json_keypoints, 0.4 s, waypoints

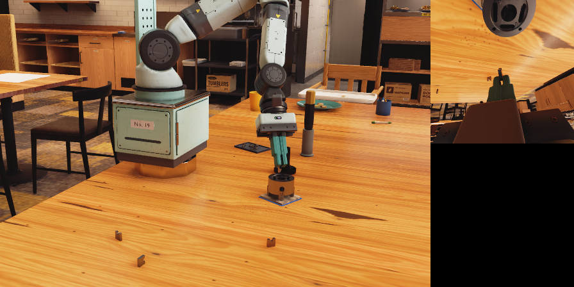R 417 -170 129, 29 -47 -83, 85 53 0, 4. Camera 705 -1314 498, -36 89 -27, 92 38 1
{"arm": {"points": [382.0, -114.4, 229.1, 406.7, -176.9, 128.9, 427.4, -164.0, 128.9]}}

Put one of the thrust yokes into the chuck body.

{"arm": {"points": [345.8, -38.2, 199.5, 378.5, -133.5, 133.6, 396.7, -125.2, 133.6]}}
